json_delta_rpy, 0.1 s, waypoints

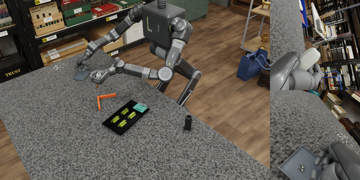R 541 -340 37, 14 15 -98, 73 -69 0, 2, tips 18 34 107, 18 59 108, 6 44 74, -10 40 66, -21 39 59. L 670 49 257, 81 -52 25, -58 -72 37, 0, tips 34 -65 102, 20 -41 64, 6 -39 65, -10 -35 61, -22 -33 58. Base. Camera 1223 1295 1155, -46 -64 -61, -78 62 -5

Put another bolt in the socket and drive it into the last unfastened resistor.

{"right": {"position": {"x": -1.0, "y": -1.5, "z": 6.7}, "rotation": {"roll": -0.3, "pitch": 0.7, "yaw": 0.0}, "thumb": {"thumb_x": 0.1, "thumb_y": 0.3, "thumb_z": 0.2}, "index": {"index_x": -0.1, "index_y": 0.1, "index_z": 0.0}, "middle": {"middle_x": -0.4, "middle_y": 0.3, "middle_z": -0.4}, "ring": {"ring_x": 0.0, "ring_y": 0.0, "ring_z": -0.1}, "little": {"little_x": 0.4, "little_y": 0.7, "little_z": -0.5}}, "left": {"position": {"x": -0.4, "y": 0.3, "z": 0.4}, "rotation": {"roll": 0.8, "pitch": 0.1, "yaw": 0.3}, "thumb": {"thumb_x": -0.2, "thumb_y": -0.3, "thumb_z": 0.1}, "index": {"index_x": 0.3, "index_y": -6.2, "index_z": -6.5}, "middle": {"middle_x": 0.0, "middle_y": -8.1, "middle_z": -4.9}, "ring": {"ring_x": -1.4, "ring_y": -8.1, "ring_z": -6.0}, "little": {"little_x": 0.4, "little_y": -5.9, "little_z": -9.0}}, "base": {"forward": 0.3, "left": -0.9, "turn_left": 0.0}}
